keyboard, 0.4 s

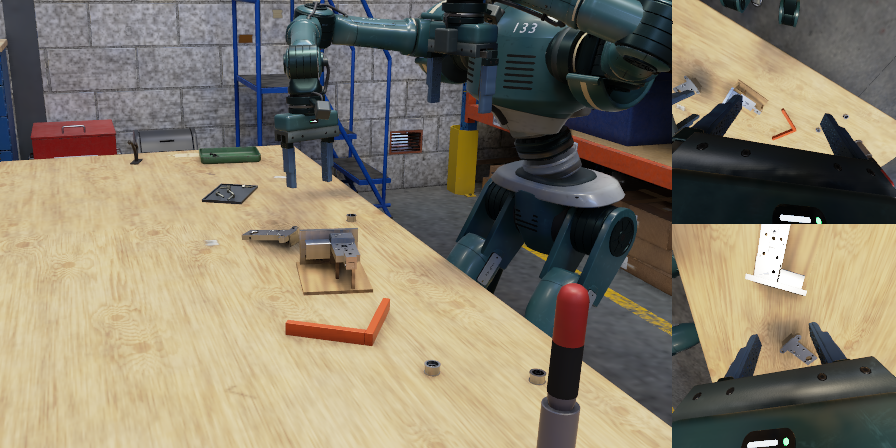R -45 354 1360, 5 100 -6, -81 1 -58, 68. L 200 187 1230, 0 100 0, 56 0 -83, 110. Base. Camera 1267, 0 31 95, 100 -1 0

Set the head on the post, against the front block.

R> a52 f18 w57 k2 q23 l2
